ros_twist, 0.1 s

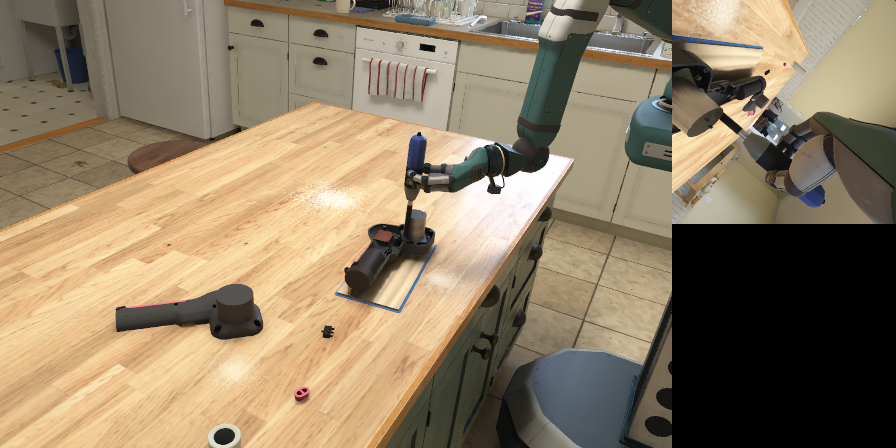R 491 416 197, 98 17 -9, -18 98 -6, 26, tips 16 26 124, 24 67 126, 7 67 125. Base. Camera 85 1429 653, 44 -76 -47, -85 -52 4

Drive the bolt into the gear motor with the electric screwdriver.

twist: {linear: {x: -0.002, y: -0.003, z: 0.013}, angular: {x: 0.00, y: 0.00, z: 0.00}}
gripper: {position: 0.011}
thumb: {thumb_x: 0.000, thumb_y: 0.000, thumb_z: 0.000}
index: {index_x: 0.000, index_y: 0.000, index_z: 0.000}
middle: {middle_x: 0.000, middle_y: 0.000, middle_z: 0.000}
cmd_vel: {linear: {x: 0.000, y: 0.000}, angular: {z: 0.00}}
